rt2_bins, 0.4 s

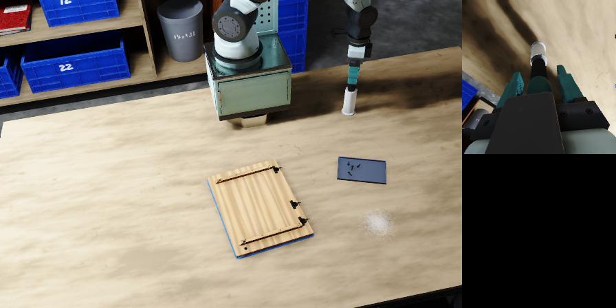R 99 337 164, 1 0 -100, 91 -42 1, 62. Camera 1352 -247 1173, -70 9 -71, 18 98 -6

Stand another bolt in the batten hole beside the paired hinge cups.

0 129 128 139 128 128 128 86
